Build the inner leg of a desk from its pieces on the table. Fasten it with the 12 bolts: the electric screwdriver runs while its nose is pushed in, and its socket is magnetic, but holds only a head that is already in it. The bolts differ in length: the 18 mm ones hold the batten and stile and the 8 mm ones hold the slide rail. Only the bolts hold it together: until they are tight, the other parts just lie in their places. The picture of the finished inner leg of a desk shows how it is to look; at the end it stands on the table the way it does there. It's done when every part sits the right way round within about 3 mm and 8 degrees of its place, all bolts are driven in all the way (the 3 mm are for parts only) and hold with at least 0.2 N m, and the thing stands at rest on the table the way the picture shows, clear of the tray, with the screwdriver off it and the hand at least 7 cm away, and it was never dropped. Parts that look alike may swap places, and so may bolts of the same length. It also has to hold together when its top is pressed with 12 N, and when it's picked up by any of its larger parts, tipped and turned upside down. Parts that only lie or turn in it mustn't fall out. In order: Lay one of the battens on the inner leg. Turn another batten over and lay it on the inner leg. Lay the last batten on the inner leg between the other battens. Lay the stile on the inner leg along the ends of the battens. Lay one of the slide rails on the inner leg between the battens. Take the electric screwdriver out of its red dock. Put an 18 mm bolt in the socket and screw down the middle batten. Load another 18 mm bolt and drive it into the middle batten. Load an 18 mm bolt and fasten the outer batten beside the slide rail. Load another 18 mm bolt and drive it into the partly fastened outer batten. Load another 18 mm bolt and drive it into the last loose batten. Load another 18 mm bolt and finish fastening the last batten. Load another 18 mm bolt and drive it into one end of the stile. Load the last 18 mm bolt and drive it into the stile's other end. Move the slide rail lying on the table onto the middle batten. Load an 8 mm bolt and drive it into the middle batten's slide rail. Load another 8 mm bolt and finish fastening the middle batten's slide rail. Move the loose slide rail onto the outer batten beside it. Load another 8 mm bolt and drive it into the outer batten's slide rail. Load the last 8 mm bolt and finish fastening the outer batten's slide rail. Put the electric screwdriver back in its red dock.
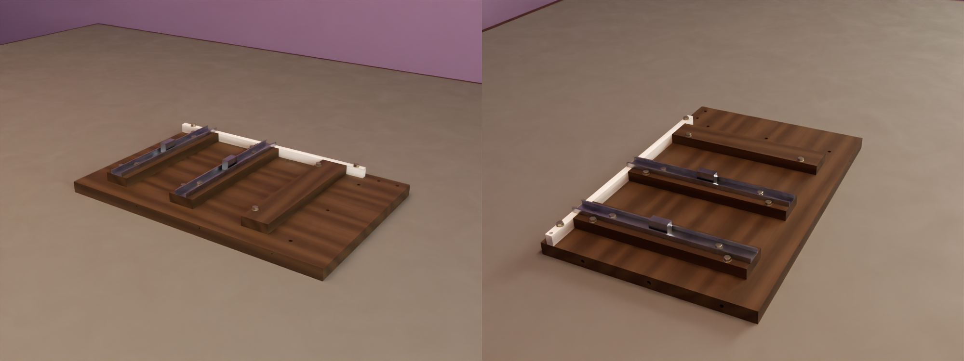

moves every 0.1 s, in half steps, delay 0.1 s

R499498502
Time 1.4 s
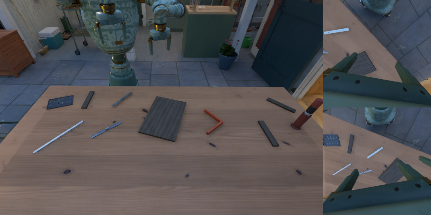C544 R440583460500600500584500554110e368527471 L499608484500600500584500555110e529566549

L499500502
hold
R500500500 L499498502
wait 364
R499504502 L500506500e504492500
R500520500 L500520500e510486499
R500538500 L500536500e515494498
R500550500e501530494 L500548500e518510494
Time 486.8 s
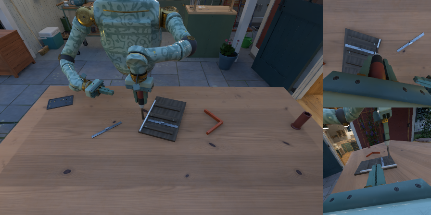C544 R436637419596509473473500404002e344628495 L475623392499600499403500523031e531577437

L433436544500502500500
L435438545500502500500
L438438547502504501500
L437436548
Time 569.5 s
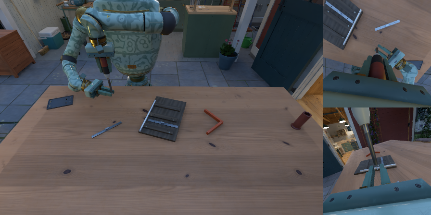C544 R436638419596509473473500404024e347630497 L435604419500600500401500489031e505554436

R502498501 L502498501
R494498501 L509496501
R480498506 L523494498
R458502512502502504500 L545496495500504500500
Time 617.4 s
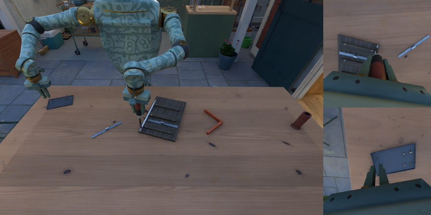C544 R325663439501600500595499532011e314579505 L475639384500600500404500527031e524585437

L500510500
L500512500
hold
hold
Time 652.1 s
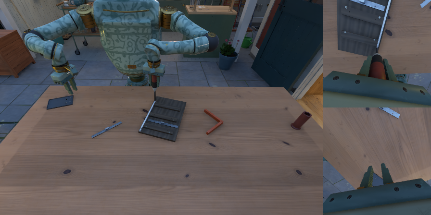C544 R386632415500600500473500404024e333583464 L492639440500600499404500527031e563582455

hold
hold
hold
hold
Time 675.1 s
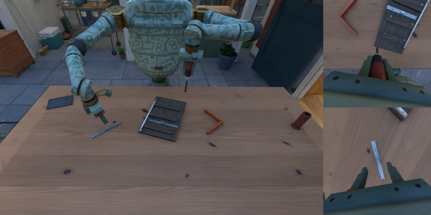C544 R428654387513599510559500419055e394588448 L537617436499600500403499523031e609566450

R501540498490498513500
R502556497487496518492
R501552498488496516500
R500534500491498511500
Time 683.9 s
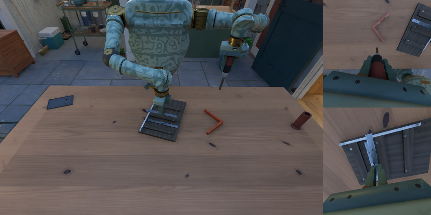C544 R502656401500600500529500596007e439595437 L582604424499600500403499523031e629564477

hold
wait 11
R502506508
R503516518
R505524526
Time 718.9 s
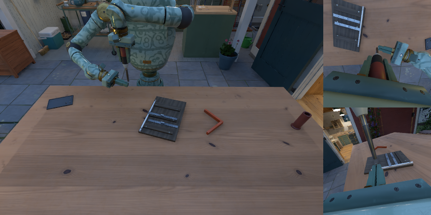C544 R454637437594522473473500404002e357614507 L454600436499600499404500527031e524554455

L496508502
L499506502
L501504503
L501502503
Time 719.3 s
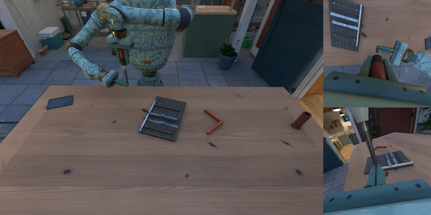C544 R454637437594522473473500404002e357614507 L453602437499600500404499527031e524555455

hold
L500500500
hold
hold
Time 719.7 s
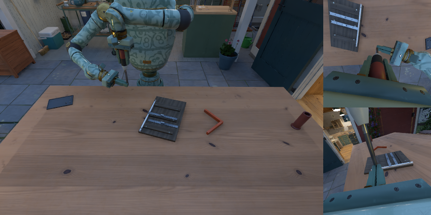C544 R454637437594522473473500404002e357614507 L453603437499600500404499527031e524555455

hold
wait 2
L501498503500506500500
L503498502500524500500
L506498501500542500500
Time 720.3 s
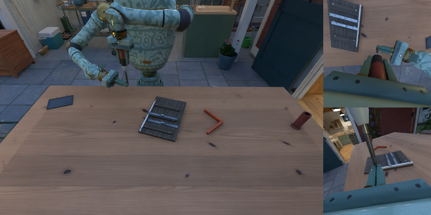C544 R454637437594522473473500404002e357614507 L453603437499600500406499535031e524556454

L503500502498548499500
L498500503498550499500
L494498501500550500500
L494498499500550500500
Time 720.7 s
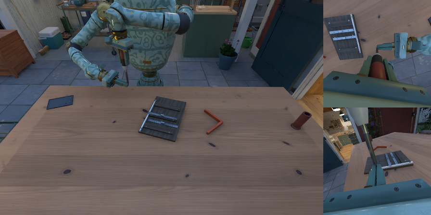C544 R454637437594522473473500404002e357614507 L453603437499600500426500567031e523560454

L499498497500550500500
L506500499500540500500
L506500501500498500500
L502500504500454500500
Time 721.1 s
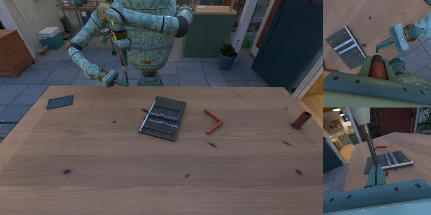C544 R454637437594522473473500404002e357614507 L454603437499600500442500581031e523563454

L501500503500434500500
L501498503500428500500
L499498502500426500500
L500498500500426500500
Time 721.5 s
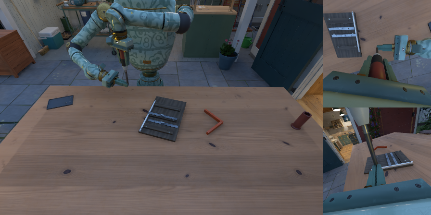C544 R454637437594522473473500404002e357614507 L454603437499600500409499541031e524557454

L500498500500426500500
L502496501500426500500
L502496501500426500500
L503496502500436500500
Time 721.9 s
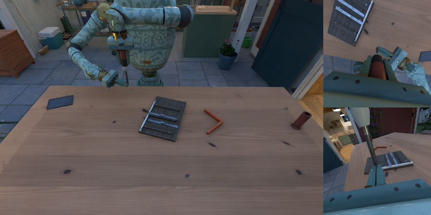C544 R454636437594521473473500404001e357614507 L454603437499600500401499486031e524551455

L501498503500470500500
L499498502498504499500
L499496502500526500500
L500494500500530500500
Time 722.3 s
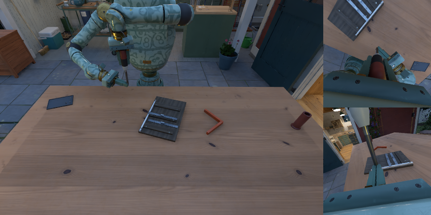C544 R454636437594521473473500404001e357614507 L454603437500600500402499481031e524551455

L500494500500520500500
hold
hold
hold
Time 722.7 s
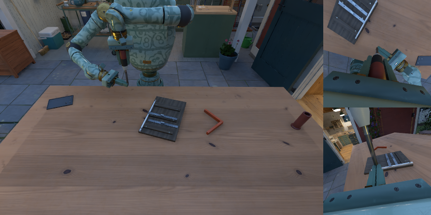C544 R454636437594521473473500404001e357614507 L454603437500600500401500489031e524552455

hold
hold
hold
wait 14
R501502503500500500522
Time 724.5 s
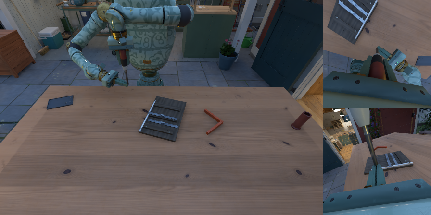C544 R454636437594521473473500404002e357614507 L454603437500600500401500489031e524552455

hold
hold
R500498500
R497498501 L503498502
R485498505 L513496498
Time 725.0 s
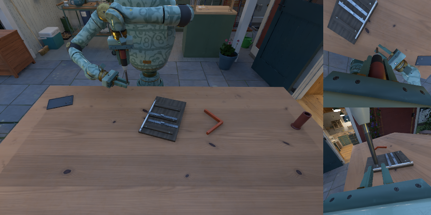C544 R454637437594521473473500404024e357614508 L454603437500600500401499489031e524551455

R469500509501500503500 L525496490500502500500
R448506512506500506500 L543506480500508500500
R428512514511502509503 L558520470500512500500
R413520515522506518500 L564534462500516500500
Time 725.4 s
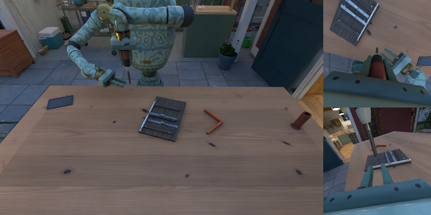C544 R445638439593525474472502404024e352609513 L461604433499600500400499493031e532554454

R408524516531508526495 L561544458501518498500
R405528517535510531500 L562552456501520498500
R403530516537512532494 L564554457500522500500
R402530515536516534500 L566552458499522502500
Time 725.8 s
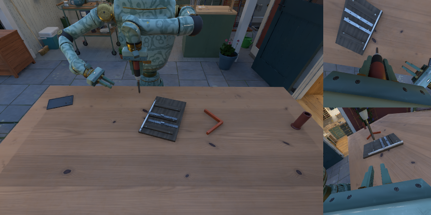C544 R425643443584548476464517408019e343593516 L474614424500600500400500507031e542565453

R399530515536518536500 L563548459500520500500
R399528515534520537500 L558548458498518499500
R399526515530520535497 L550548460498516499500
R399528515530522535500 L538536472500512500500
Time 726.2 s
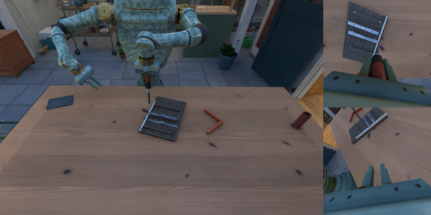C544 R403650446566573481446528421016e340583519 L487626414500600500402500522031e549575454

R398528517531524538500 L525520482500508500500
R400528518528526538500 L510506492
R401526516524526538497
R397526514521528539507
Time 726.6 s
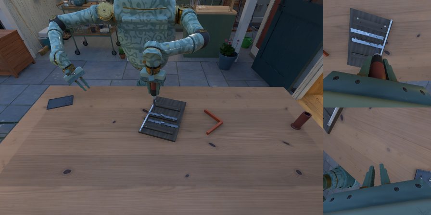C544 R381655450541590489425526439013e339579521 L492630410500600500404500527031e550577454

R392528516520530540500
R397526514518528539500
R407520513515526537500
R429514508510520530500
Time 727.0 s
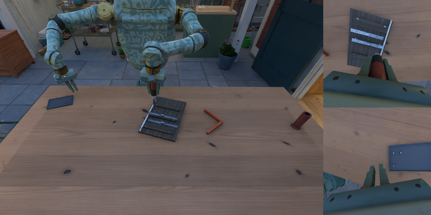C544 R359661453513599497409511459013e339579520 L492630411500600500404500527031e550577454

R452510506506514520503 L502498501
R477506502503506511500
R493502500501502506495
hold
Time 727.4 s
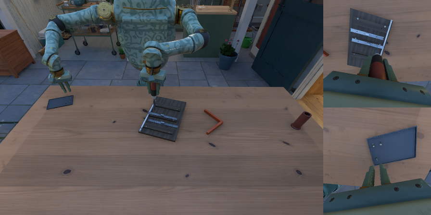C544 R350663454501600500405501467016e339580520 L492630410500600500404500527031e550577454

hold
hold
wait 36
L500506500
L501516498e499504502
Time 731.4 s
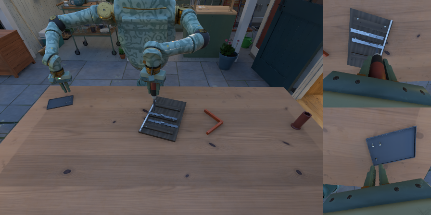C544 R350663454500600500405500468011e339580520 L492630410500600500404500527031e550578454

L499522497
L499522497
L500518500
L500506500
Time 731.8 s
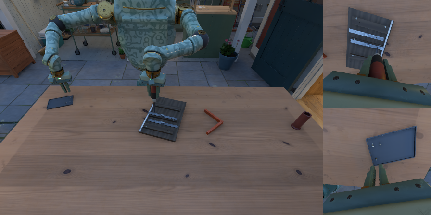C544 R350663454500600500405500468011e339580519 L492636410500600500404500527031e549580454

L499502502
hold
L499500502
L502502501
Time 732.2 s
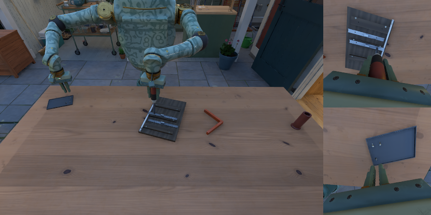C544 R350663454500600500405500468011e339580520 L492637410500600500404500527031e549580454

hold
hold
L499496502
hold
hold
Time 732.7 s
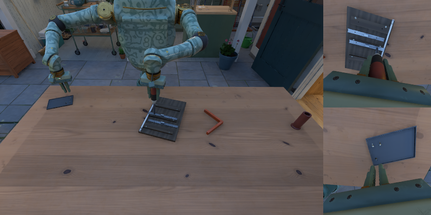C544 R350663454500600500405500468011e339580520 L492637410500600500404500527031e549581454

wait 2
L500498500
L500500500
L499502502
L501502503
hold
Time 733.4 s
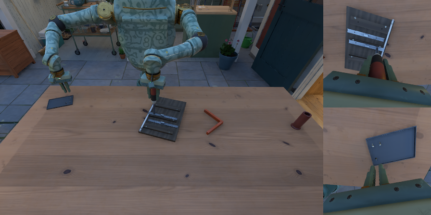C544 R350663454500600500405500468011e339580520 L491638410500600500404500527031e549581455

hold
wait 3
L500498500
L500496500
L502494501
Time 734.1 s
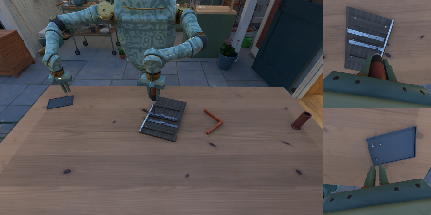C544 R350663454500600500405500468011e339580519 L491638410500600500404500527031e549581455

hold
L502498501
L500502500
hold
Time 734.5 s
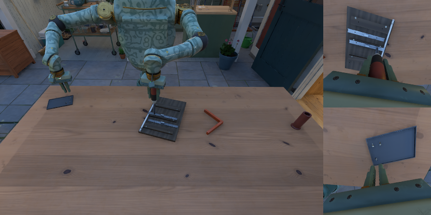C544 R350663454500600500405500468011e339580520 L492638410500600500404500527031e549581455

hold
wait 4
L499502502
L499506502
L499510502
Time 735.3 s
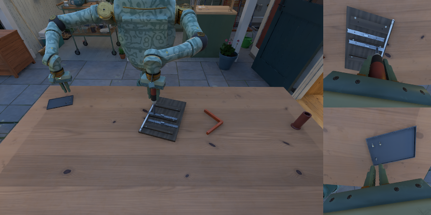C544 R350663454500600500405500468011e339580520 L492638410500600500404500527031e549581455

L500510500
hold
L502508501
hold
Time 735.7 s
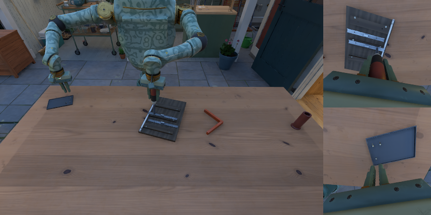C544 R350663454500600500405500468011e339580519 L492639410500600500404500527031e548582455

hold
hold
hold
L499508502
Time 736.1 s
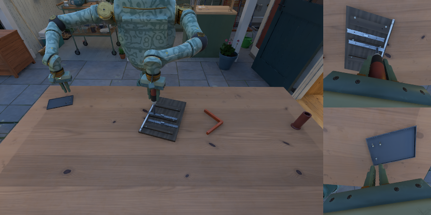C544 R350663454500600500405500468011e339580519 L492639410500600500404500527031e549582455

L500510500
hold
hold
L501510503
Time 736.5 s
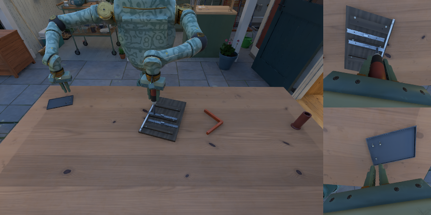C544 R350663454500600500405500468011e339580519 L492639410500600500404500527031e548582455

hold
hold
L500510500
hold
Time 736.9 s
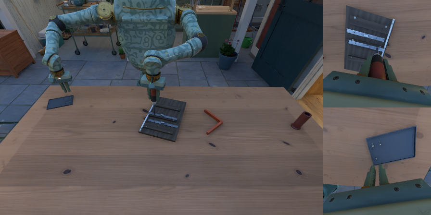C544 R350663454500600500405500468011e339580520 L492639410500600500404500527031e548582455

hold
hold
L502510501
hold
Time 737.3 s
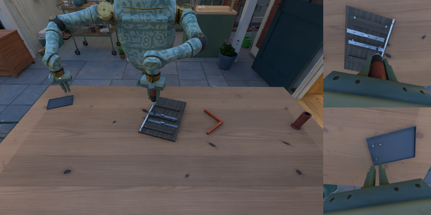C544 R350663454500600500405500468011e339580520 L492640410500600500404500527031e548582455

hold
L499510502
hold
L500510500
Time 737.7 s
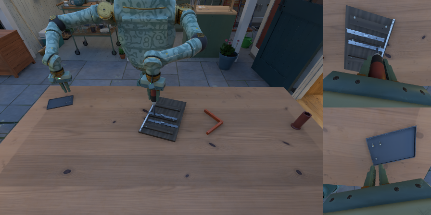C544 R350663454500600500405500468011e339580520 L491640410500600500404500527031e548582455

hold
hold
L502510501499504502500
hold
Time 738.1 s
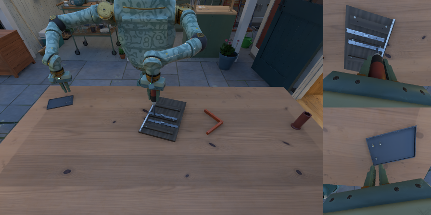C544 R350663454500600500405500468011e339580520 L492640410500600500404500527031e548582455

hold
hold
hold
L499504502
